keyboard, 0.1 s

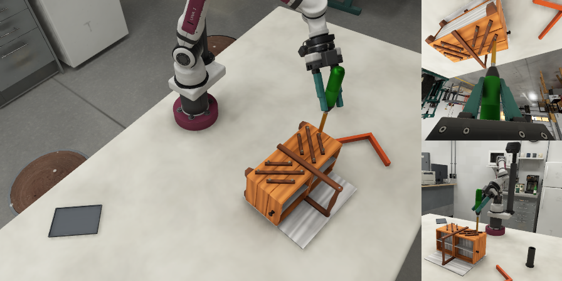R 278 620 607, 19 73 -65, 96 0 28, 32. Camera 921, -5 78 63, 100 6 0

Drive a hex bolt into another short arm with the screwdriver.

> d1 f3 x31
